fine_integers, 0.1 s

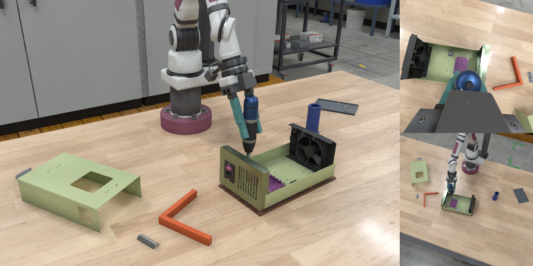R 410 -40 156, 41 8 -91, 17 -98 -1, 33. Camera 1120 -579 583, -78 44 -44, 49 87 0
40953,-4018,15586,-30126,-2597,-6562,3344

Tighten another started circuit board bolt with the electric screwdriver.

40953,-4014,15214,-30172,-2626,-6550,44
